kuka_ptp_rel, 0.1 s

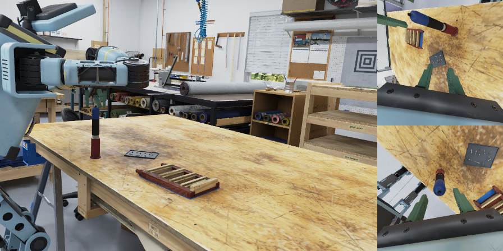R joints 116 34 -78 130 -81 99 36, 346 -110 247, -1 0 -100, 87 -49 -1, 60. L joints 84 39 -54 116 91 -71 67, 449 47 230, 1 -70 -71, -1 71 -70, 33. Torso joints 419. Base. Camera -291 -1409 447, 67 72 -19, 74 -67 6

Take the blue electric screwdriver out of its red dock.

R: PTP_REL {A1 -1.49, A2 0.25, A3 -1.17, A4 0.39, A5 -2.22, A6 -0.77, A7 -0.15}
L: PTP_REL {A1 0.03, A2 -0.03, A3 -0.01, A4 0.03, A5 -0.03, A6 -0.01, A7 0.06}
